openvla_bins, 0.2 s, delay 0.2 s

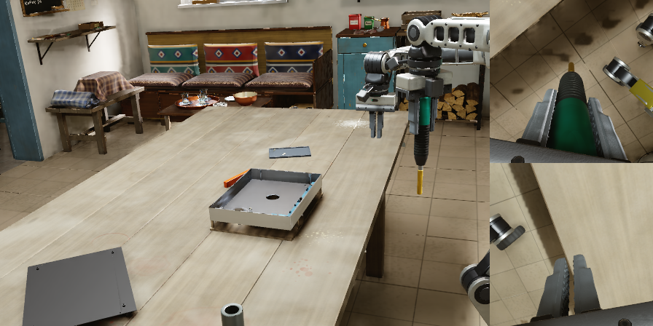R 388 -87 1586, 7 94 34, -89 -9 44, 7. L 392 -80 1189, 7 94 35, 94 -18 30, 31. Base. Camera 647, -7 -94 -34

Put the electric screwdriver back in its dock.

125 130 123 128 124 127 20 130 130 122 128 125 127 0 133 128 135
